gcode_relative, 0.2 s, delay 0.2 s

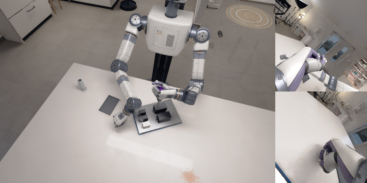R 687 -135 776, -5 -9 -99, 80 -60 2, 0, tips 18 41 105, 19 54 107, 7 44 67, -10 42 59, -22 41 54. L 512 13 1093, -48 -87 1, -87 48 -15, 0, tips 36 -65 102, 20 -36 70, 5 -35 70, -9 -29 68, -21 -28 67. Base. Camera 1045 81 1784, -54 -16 -83, -30 95 2

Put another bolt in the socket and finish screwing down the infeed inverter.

T1 G91 G1 X-3.1 Y1.6 Z7.1 A-1.7 B-0.9 C2.6 S0.0
T2 G91 G1 X3.6 Y-5.2 Z9.5
T2 M100 (middle) 0.4 0.0 -0.9
